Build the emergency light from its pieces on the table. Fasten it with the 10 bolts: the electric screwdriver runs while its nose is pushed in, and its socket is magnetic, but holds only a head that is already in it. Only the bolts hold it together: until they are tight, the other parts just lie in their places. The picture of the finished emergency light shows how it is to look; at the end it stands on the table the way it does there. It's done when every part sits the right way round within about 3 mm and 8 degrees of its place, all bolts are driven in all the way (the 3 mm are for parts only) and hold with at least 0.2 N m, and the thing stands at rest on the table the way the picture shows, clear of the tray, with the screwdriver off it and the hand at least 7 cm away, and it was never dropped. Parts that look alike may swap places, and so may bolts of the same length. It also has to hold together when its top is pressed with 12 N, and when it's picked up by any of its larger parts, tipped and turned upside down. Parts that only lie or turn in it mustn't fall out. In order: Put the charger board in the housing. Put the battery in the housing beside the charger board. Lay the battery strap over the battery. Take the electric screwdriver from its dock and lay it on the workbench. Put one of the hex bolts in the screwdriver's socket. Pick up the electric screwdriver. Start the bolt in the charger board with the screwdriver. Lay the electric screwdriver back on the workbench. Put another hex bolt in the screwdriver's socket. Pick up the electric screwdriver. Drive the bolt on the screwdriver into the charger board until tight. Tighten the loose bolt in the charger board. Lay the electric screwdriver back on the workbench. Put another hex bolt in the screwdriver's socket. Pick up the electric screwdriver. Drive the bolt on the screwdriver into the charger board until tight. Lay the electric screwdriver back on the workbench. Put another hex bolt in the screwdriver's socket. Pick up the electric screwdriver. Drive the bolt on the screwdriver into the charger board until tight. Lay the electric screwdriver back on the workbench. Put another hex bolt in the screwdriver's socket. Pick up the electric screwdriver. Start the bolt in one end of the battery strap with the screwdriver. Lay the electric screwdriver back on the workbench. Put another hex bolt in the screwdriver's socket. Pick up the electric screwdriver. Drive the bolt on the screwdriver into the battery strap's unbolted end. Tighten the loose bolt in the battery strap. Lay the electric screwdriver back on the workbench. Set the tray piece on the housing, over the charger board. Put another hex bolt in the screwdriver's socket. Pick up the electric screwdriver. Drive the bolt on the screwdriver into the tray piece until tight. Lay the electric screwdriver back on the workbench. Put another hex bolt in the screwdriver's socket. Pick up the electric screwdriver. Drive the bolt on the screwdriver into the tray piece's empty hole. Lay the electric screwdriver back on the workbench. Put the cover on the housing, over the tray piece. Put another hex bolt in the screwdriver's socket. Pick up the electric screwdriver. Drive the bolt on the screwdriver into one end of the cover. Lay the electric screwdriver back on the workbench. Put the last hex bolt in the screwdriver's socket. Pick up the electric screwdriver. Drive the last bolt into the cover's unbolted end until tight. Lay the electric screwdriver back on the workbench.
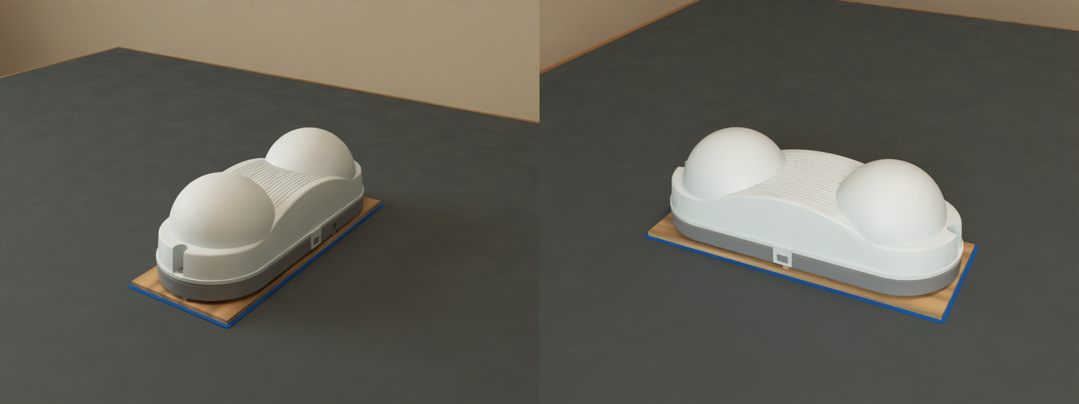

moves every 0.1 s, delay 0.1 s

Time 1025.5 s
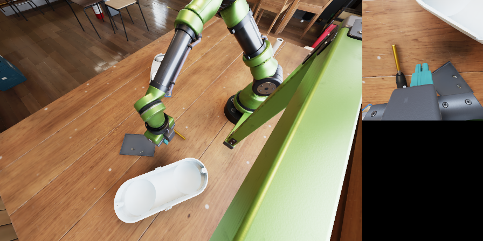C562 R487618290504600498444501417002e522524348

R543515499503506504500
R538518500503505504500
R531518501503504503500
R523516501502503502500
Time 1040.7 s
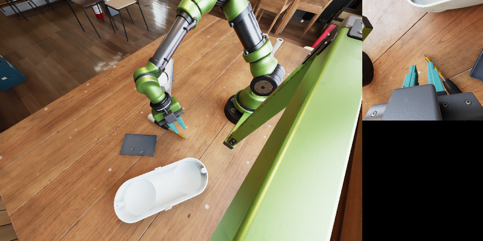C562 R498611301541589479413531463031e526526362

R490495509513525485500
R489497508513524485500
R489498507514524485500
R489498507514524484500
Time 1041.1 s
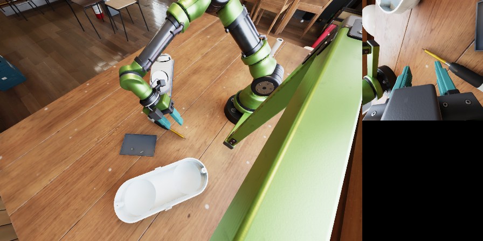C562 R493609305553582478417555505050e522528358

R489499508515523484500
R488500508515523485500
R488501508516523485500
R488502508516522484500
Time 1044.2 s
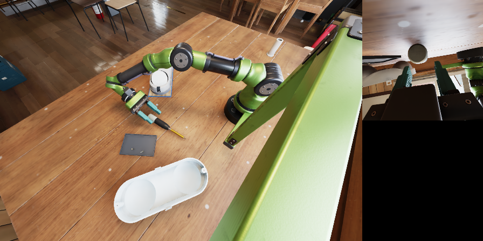C562 R471621318574547451555500584050e501565347

R506506497
R509509494
R511512492
R512512492
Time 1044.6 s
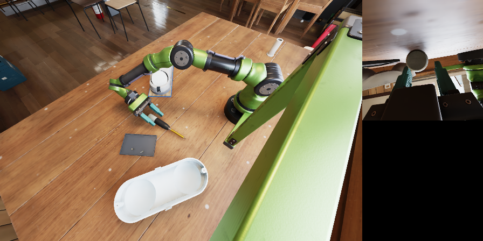C562 R474625317574547451555500584050e501563347

R511510493
R508507494
R505503496
R502501499
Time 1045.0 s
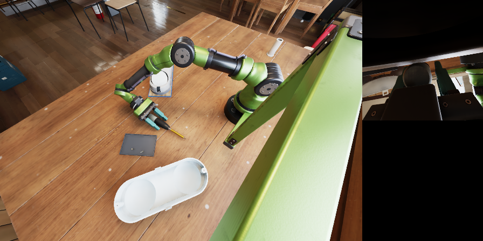C562 R478629314574547451555500584050e501560346

hold
R500500500500500500460
R500500500500500500460
R500500500500500500460
hold
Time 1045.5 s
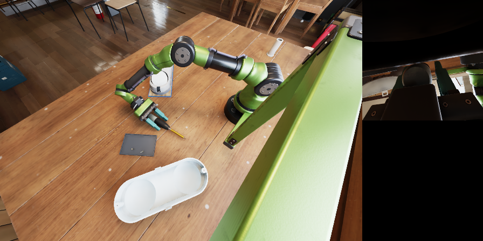C562 R479629314574547451555500584047e502560346

R500500500500500500460
hold
hold
hold
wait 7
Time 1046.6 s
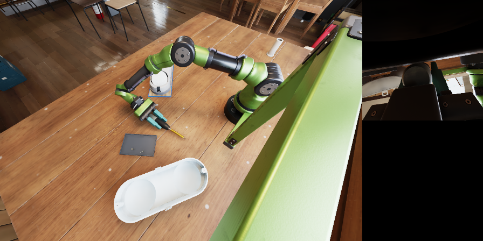C562 R479629313574547451555500584034e502560346

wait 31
R500497500
R500493500
R499485500500500501500
R499478502
R499472506499498502500
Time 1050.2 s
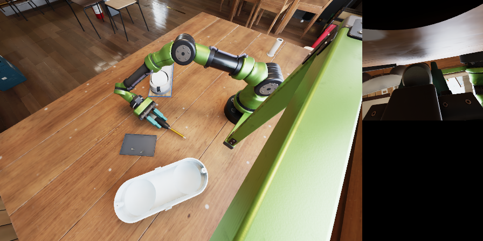C562 R479626314574547452555500584034e502557346

R499469510497495505500
R499467515496491509500
R499465521495488512500
R498465525494486515500
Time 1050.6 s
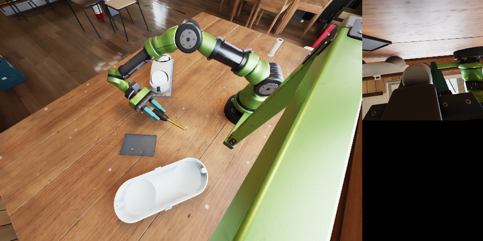C562 R478612318573552456548508587034e506548348

R497467527493484516500
R497469528493484516500
R496471528493484516500
R496472528493484517500
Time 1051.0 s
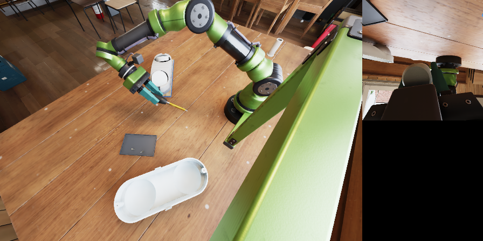C562 R477598330568566466522526594034e513537352

R497474527493484517500
R497477528493483517500
R497480529493483517500
R496482528492484516500
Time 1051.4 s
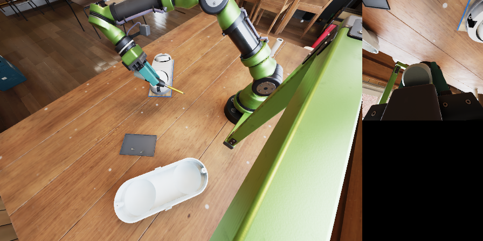C562 R476586342556579474490537592034e520528356

R495483527493484516500
R494484526493484517500
R493486526493484517500
R493489526493484517500
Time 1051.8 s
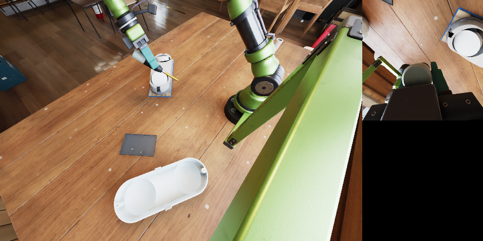C562 R473579355540589477457540581034e528523360

R495491526493484517500
R496493526493484517500
R496494525493484517500
R496496525493484517500e516501519
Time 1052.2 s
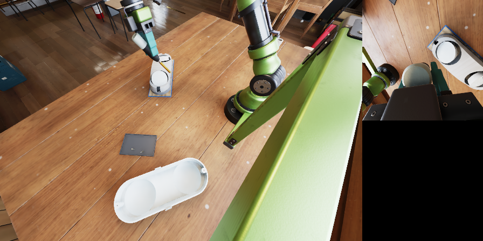C562 R471575366521594474429533562034e535520365

R495498525493484516500
R495500525493484516500
R495502524493485517500
R496505523493486515500
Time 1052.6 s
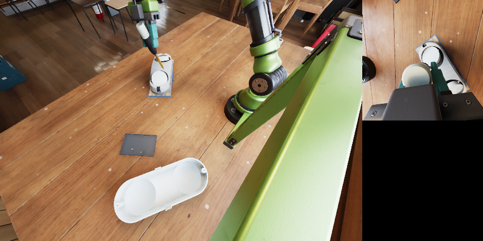C562 R469574378503594467410517539034e541521374

R497507519494488513500
R498507514496491510500
R499506510498494506500
R500504505499496503500
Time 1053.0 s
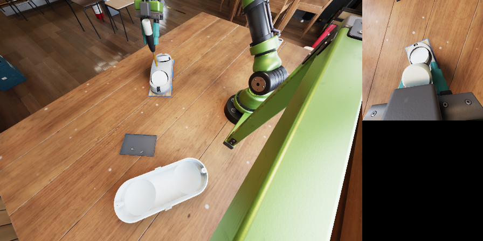C562 R467577386491590458402500521034e545525381

R500501502
hold
hold
hold
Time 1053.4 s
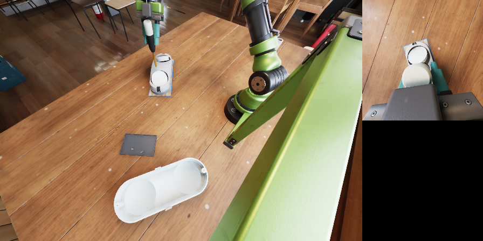C562 R467578387490590457402498517034e545526382

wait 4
R500500500500500501500
hold
hold
hold
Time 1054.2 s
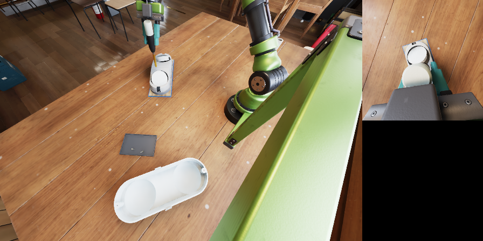C562 R467578388489590458402497518034e545526382

hold
hold
hold
hold
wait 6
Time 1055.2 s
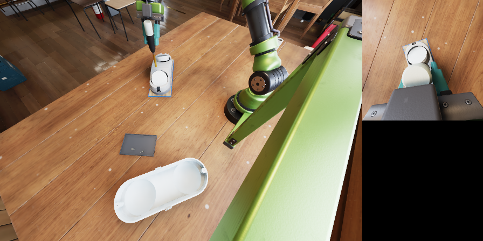C562 R467578387490590457402497518034e545526382

hold
hold
hold
hold
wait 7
